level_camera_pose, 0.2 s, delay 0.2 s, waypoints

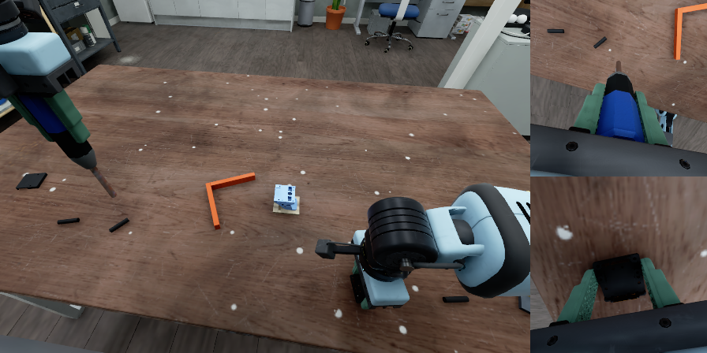R 188 480 148, 9 100 0, -1 0 100, 51. L -284 209 273, 0 100 0, 100 0 -7, 33. Base. Head 8 48. Camera 1255, 0 74 67, 100 0 0
R547620287509600500499500600051 L429552318500600500600500493033 B500500500 E500500

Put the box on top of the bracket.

R547618287508600500498500600041 L429552318499600500600501493000 E499501
